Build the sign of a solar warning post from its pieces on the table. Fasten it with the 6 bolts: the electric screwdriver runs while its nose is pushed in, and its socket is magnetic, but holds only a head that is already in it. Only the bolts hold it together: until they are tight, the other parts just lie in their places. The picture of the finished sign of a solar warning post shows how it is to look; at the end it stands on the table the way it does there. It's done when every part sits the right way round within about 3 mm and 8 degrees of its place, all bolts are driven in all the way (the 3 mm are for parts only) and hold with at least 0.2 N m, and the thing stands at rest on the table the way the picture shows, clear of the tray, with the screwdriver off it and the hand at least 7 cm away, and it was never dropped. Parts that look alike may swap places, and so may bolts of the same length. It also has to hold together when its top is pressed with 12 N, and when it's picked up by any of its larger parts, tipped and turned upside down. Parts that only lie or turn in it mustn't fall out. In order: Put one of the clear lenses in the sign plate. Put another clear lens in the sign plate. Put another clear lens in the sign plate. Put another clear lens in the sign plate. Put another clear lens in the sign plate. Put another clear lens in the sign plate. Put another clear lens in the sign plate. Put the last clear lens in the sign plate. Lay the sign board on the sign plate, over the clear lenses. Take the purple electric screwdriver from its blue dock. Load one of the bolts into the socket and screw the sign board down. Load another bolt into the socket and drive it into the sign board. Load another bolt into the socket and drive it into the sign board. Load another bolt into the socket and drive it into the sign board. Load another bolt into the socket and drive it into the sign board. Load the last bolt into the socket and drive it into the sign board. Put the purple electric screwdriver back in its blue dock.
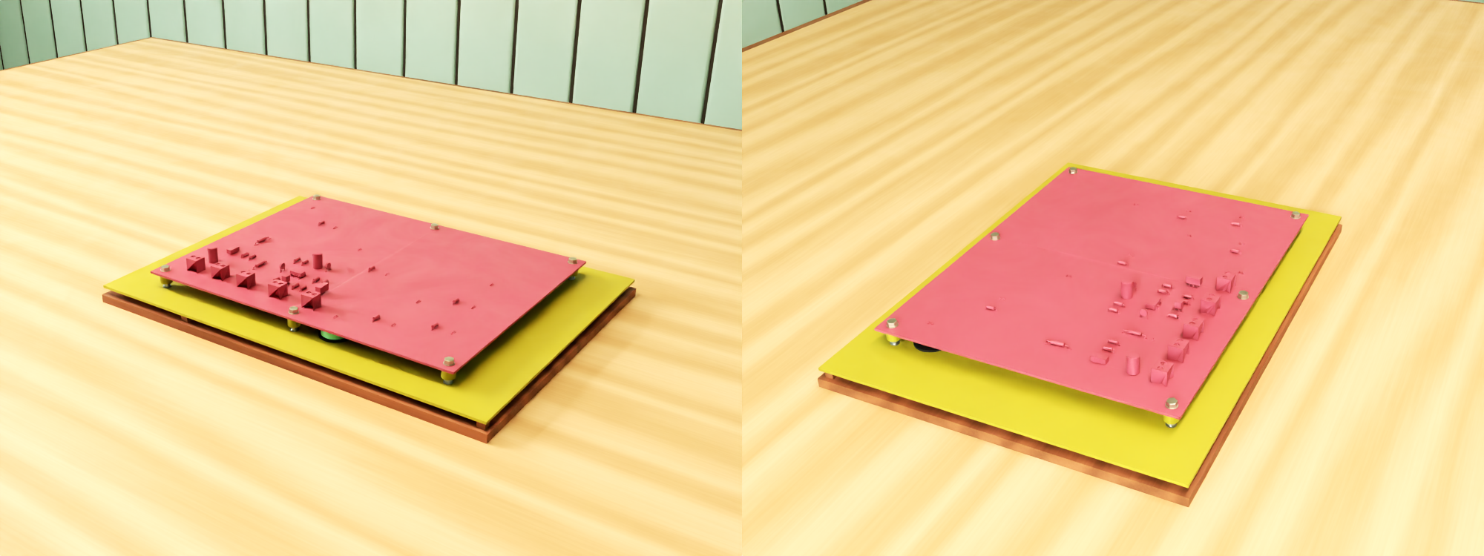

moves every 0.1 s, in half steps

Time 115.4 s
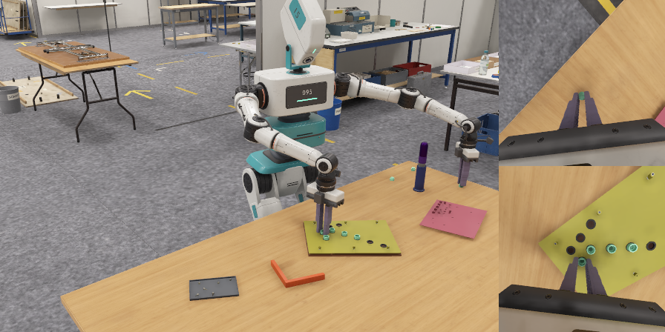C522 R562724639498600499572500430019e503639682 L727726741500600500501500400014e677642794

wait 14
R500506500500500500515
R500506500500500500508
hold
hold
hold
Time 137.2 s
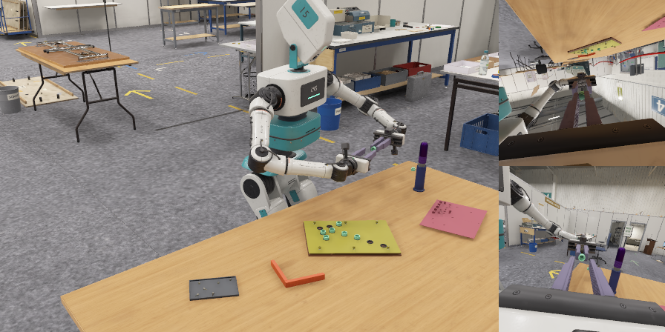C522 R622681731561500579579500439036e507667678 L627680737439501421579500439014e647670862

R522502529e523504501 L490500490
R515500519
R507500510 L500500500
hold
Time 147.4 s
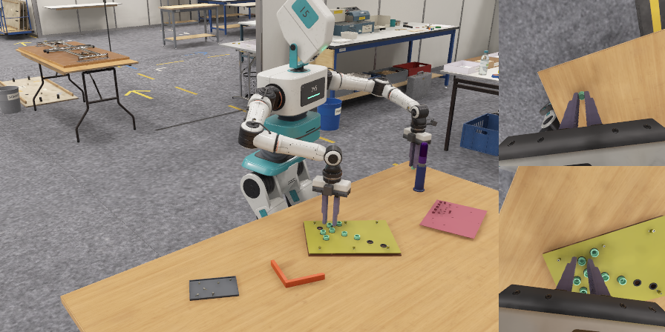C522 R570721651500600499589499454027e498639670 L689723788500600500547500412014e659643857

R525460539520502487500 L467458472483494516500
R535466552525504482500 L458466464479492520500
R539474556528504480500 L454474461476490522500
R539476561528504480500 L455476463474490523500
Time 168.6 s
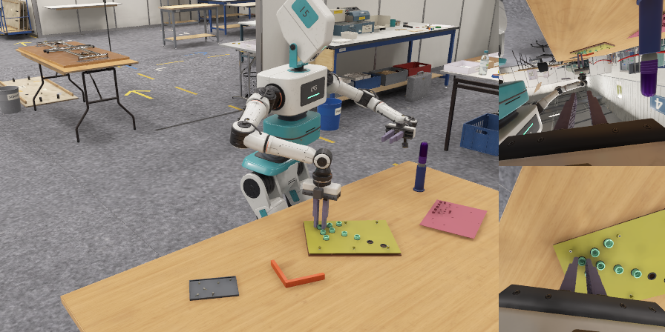C522 R560724648500600499589500454029e491640672 L647680762439500421579500439026e646663875

hold
hold
hold
hold
R500488500
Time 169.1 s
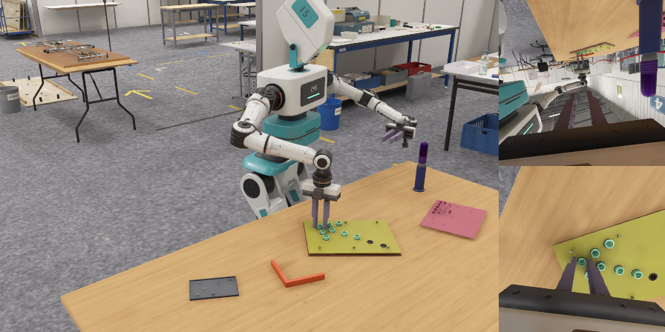C522 R560724648500600499589500454026e491640672 L647680762439500421579500439026e646663875

R501470502
R505448509
R510430519
R514424526
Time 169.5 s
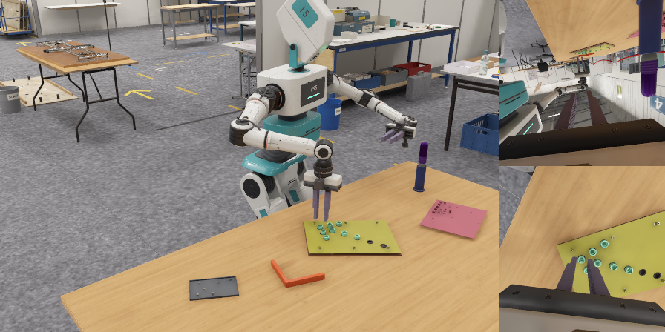C522 R562713650500600498589499454026e490638672 L647680762439500421579500439026e646663875

R514426531
R513440529e509482495
R510460519
R507478510
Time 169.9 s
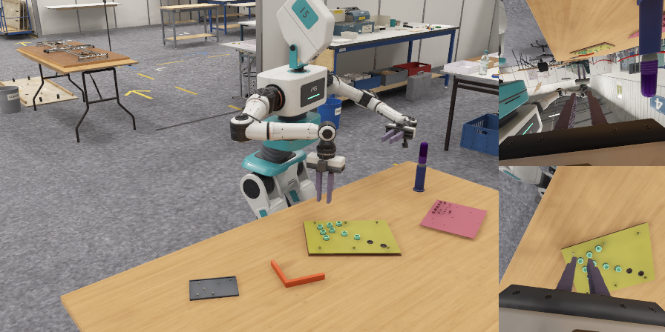C522 R564700656500600498589499454026e491634671 L647680762439500421579500439026e646664875

hold
hold
R500500500
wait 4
B502500503
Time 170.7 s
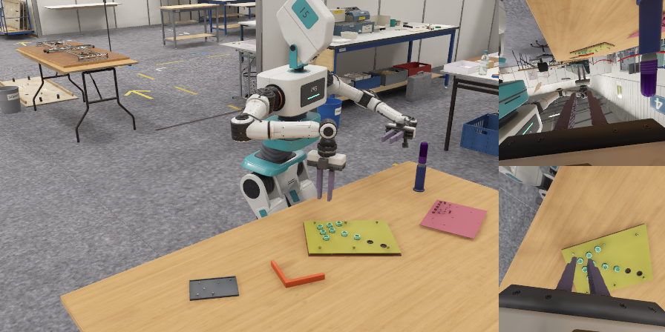C522 R565699656500600499589500454026e491634671 L647680762439500421579500439026e646663875

R511502503500498500500 L502500508500496500500 B511500515
R533502507500494500500 L509502525500492500500 B524501532
R558502510501490502500 L517502541501490502500 B536502547
R564500513501488502500 L515502544501488502500 B543502556
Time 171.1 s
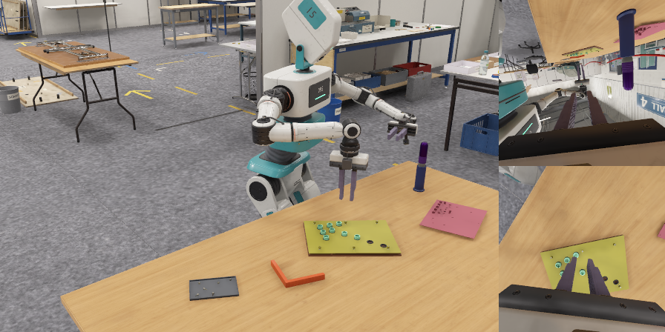C522 R592699656500600499594500466026e517635661 L659680772451500413587500451026e644661885

R549500515500490500500 L506500537500490500500 B545502559
R523500508498494501500 L500500521 B541502554
R497500499497500499500 L499500498498502501500 B531501541
R473498487499506498500 L499500478498506501500 B518500524
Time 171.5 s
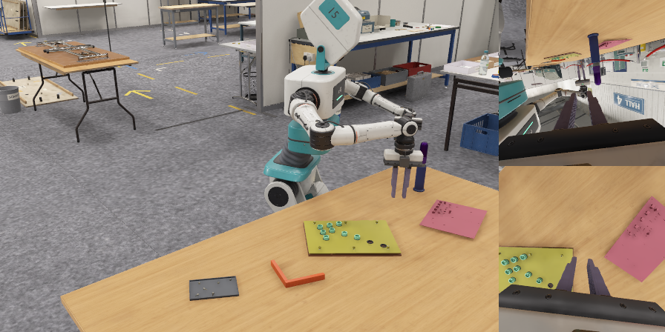C522 R636699660499600498599501486026e561636651 L678681787469500405595501469026e641658895

R448498476501510497500 L494496460499510498500e528518464
R443498474501512497500 L495496453499512498500
R456500481500510500500 L496500463500510500500
R478500489 L500502479
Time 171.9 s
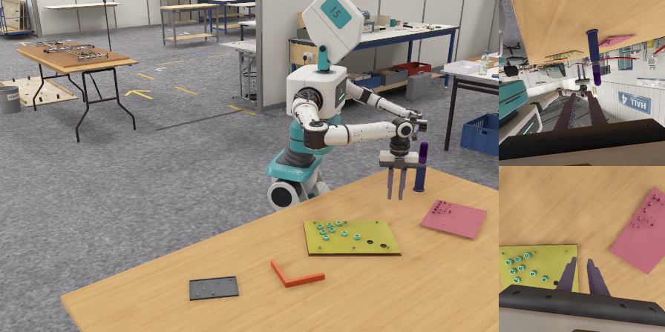C522 R628699655500600498598500480026e553634649 L678680779463499407593500463026e647662888

R493500495500502500500
L500500500502500499500
L500500500
R500500500 L500500500500500500500
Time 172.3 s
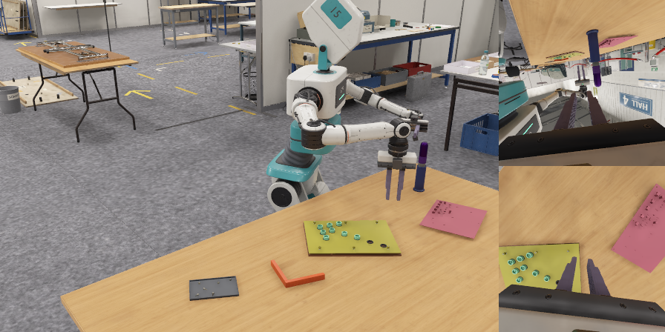C522 R627699654500600498598500479026e552634649 L678680778462500407593500462026e647662887

L500500500
hold
L500500500
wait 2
L501500502
R514502506500502500500 L506500515502500499500
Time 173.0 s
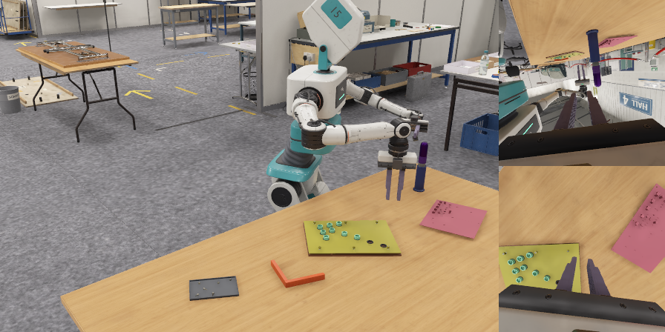C522 R627699655500600498598500479026e552634649 L678680778462500407593500462026e647663887

R533504514500506500500 L511500533504500498500
R556508524500510500500 L513504541510500493500
R577510534500514500511 L510508540518502483500
R588512537502518499500 L507508539523502479500
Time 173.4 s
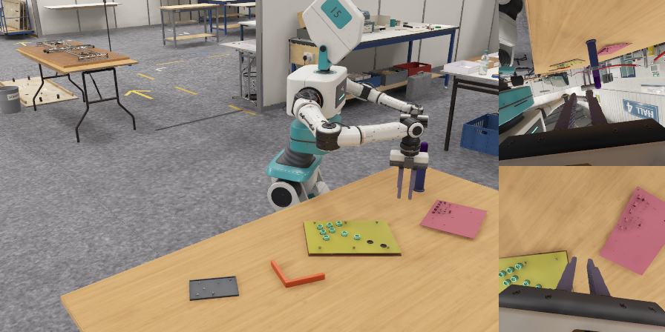C522 R642701661500600499595500470026e565636650 L681681787463513408592496462026e646658891

R591510538502518499540 L507512539526502477500
R592508539499518498540 L508512536527504479500
R595508542499518498540 L508508536527504479500
R595510542499516498524 L506508537527504479500
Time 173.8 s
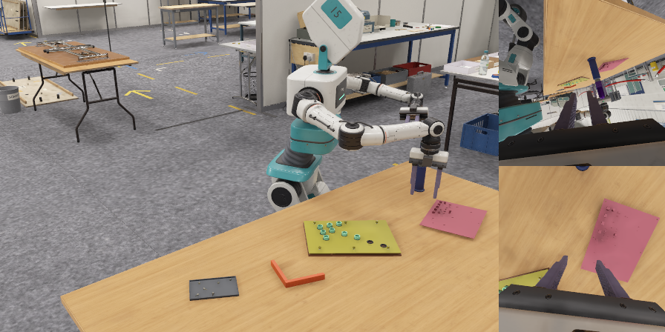C522 R662703670499600500590501457076e586639657 L682684795465538414590488458026e645649896

R594510540499516498500 L507508539527506479503
R593510538501516497500 L509508538525506480500
R587512535501516497500 L509508538525506480508
R562520526499512498500 L508510541527506479500
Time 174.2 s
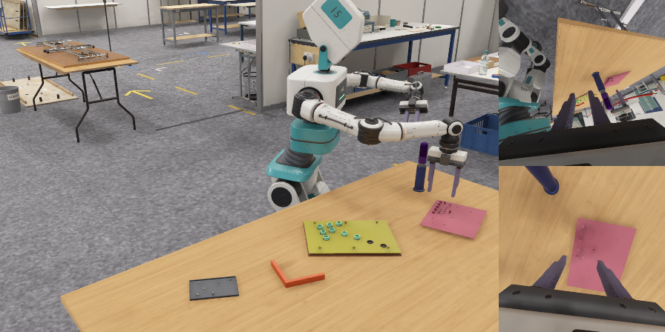C522 R681706678499600501584501446076e605639671 L684686804469560426586483451034e644644898

R534528513498506496500 L507508542528508480508
R514524504 L507508542528508480500
R504510500 L508508541528508480504
L508506541527508483500
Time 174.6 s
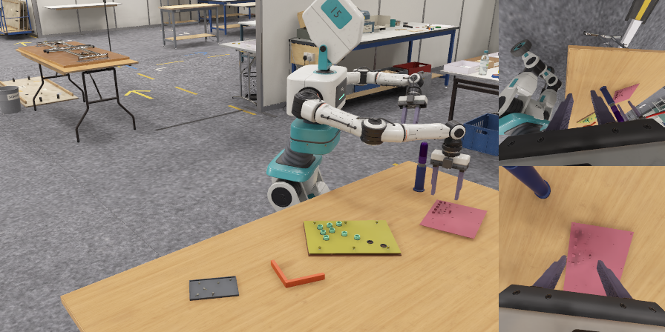C522 R684710679500600500583500445076e609641676 L686687814476578442580482442044e644640899

R500500500500500500500 L511504542527508483500
R500500500 L509506543529510482500
L509506543529510482500
L509504543527510483500
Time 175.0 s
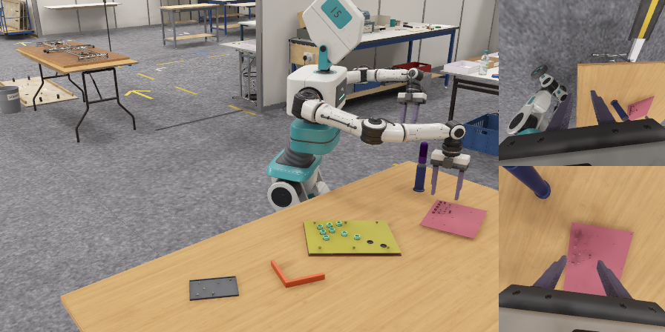C522 R684710679500600500583500445076e609641676 L688689823484591462573485433044e644638899

L510504544528510485500
L510504544531510486500
L509504543531512486500
L508502541529512487500
